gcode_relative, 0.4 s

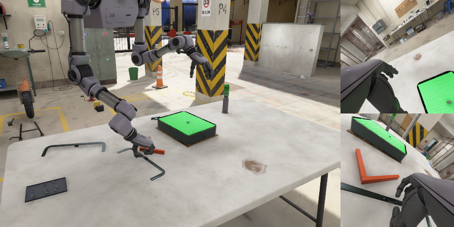R 333 -198 24, 1 1 -100, 62 78 2, 11, tips 15 28 108, 22 65 110, 5 44 74, -11 40 66, -27 38 60. L 400 271 320, 8 -2 -100, -98 17 -8, 96, tips 15 13 122, 26 -106 124, 5 -106 125, -16 -106 122, -40 -102 103. Base. Camera 952 -1016 641, -47 80 -37, 87 50 -1

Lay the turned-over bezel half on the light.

T1 G91 G1 X0.0 Y0.0 Z0.0 A0.0 B0.0 C0.0 S11.6
T2 G91 G1 X-0.1 Y0.5 Z0.4
M100 (base) 1.0 15.5 0.0
